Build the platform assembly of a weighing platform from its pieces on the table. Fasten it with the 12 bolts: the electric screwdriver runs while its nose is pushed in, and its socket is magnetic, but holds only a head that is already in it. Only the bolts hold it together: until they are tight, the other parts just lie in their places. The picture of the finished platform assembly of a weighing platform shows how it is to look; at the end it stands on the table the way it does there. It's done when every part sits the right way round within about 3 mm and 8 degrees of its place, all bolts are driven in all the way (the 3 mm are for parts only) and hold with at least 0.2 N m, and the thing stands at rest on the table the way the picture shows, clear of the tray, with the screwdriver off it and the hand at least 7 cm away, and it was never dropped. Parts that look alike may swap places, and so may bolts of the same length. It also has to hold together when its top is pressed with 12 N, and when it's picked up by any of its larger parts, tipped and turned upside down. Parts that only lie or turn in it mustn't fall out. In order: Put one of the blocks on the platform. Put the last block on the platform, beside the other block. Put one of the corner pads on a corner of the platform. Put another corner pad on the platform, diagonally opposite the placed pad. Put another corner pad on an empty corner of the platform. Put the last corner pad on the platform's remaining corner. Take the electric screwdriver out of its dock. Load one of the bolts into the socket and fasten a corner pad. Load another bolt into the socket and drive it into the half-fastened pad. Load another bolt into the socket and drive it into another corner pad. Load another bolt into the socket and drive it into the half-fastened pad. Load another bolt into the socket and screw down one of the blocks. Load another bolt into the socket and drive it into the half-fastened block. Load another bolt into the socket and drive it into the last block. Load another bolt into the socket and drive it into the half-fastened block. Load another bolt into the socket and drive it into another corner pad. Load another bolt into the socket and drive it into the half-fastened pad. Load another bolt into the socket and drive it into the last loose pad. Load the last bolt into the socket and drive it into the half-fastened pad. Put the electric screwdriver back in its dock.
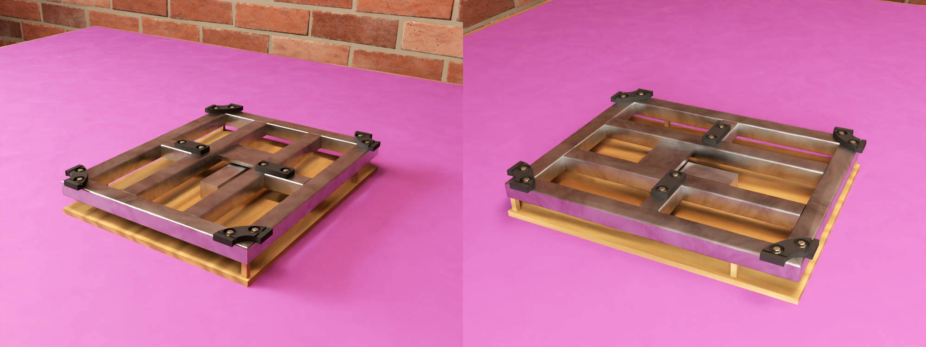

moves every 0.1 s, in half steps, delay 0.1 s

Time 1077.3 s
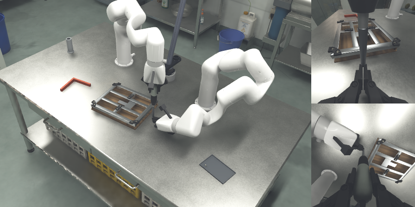C541 R508751560501600500402501518031e469691660 L512799559434541563569500572002e624706555

R500502500500526500500
R500502500500536500500
R500502500500540500500
R500502500498542501500
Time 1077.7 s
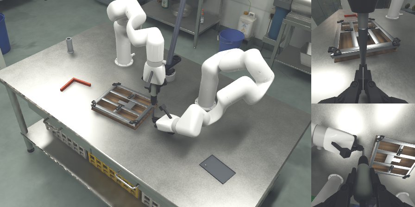C541 R508751561502600500407501538031e469691660 L512799559434541563569500572002e624707555

R500502500500542500500
R500500500500540500500
R500502500500540500500
R500502500500526500500
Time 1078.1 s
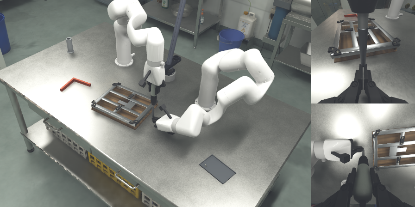C541 R508751561501600499424502565031e470690661 L512799559434541563569500572002e624706555

R502502499500502500500
R502502499500492500500
hold
hold
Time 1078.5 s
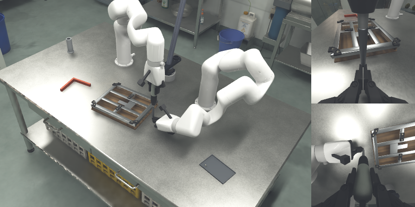C541 R508751561501600499427501568031e471690661 L512799559434541563569500572002e624706555

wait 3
R500502500
R500500500
R500498500
R501492502
R502484501
R505476505500502500500
R508472508498504501500
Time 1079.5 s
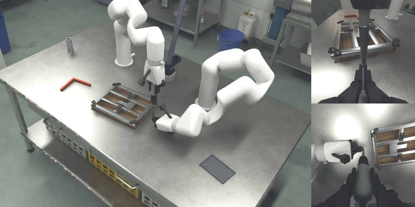C541 R508749561501600500427501568031e471690661 L511799559434540563569500572002e624707555

R508478508498504501500 L500502500
R505486505500504500500
R501496504
hold
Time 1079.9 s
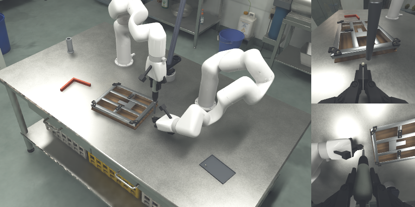C541 R510746563501600499429501570031e471689662 L511799559434540563569500572002e624707554

R500496500
hold
hold
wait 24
R499500498500490500500
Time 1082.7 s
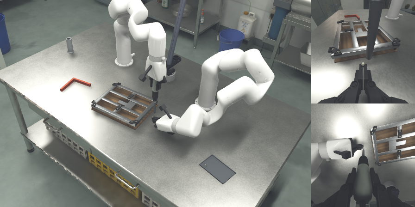C541 R510746563501600499429501570031e471689662 L511799559434540563569500572002e624707554

R497504497500476500500
R492510494500456500500
R489516490500434500500
R494516493500428500500
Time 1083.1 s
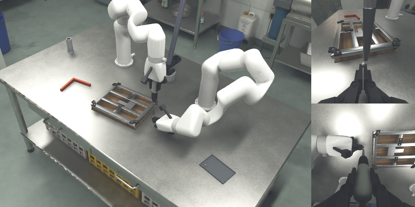C541 R508747561501600499413501550031e471690662 L511799559434540563569500572002e624707554

R497512497500436500500
R499502498499456498500
R499502498500478500500
R499502498500492500500
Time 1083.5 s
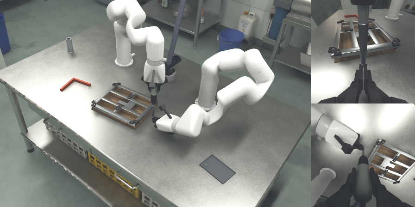C541 R508750560501600500401501511031e469691660 L511799559434540563569500572002e624707554

hold
hold
hold
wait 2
R500500500500496500500
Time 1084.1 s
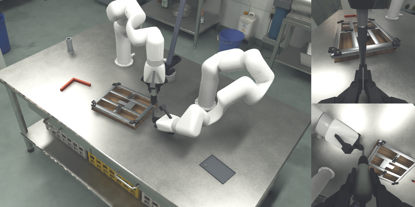C541 R508750560501600500400501510031e469691660 L511799559434540563569500572002e624707554

R500502500500492500500
R500502500500512500500
R500500500500540500500
R501498502500554500500
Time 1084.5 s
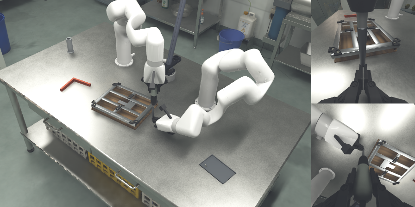C541 R508751560502600500401502515031e469691660 L511799559434540563569500572002e624707554

R501498502500560500500
R500498500500560500500
R498498501500558500500
R498498499500558500500
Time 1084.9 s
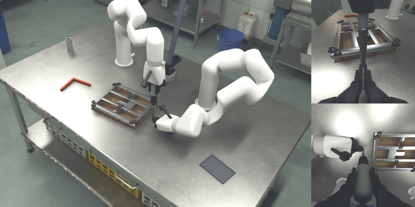C541 R508751561501600499418502557031e470690661 L511799559434540563569500572002e624707554

R499498498500560500500
R499500498501558502500
R502498499499558502500
R500500500498560501500
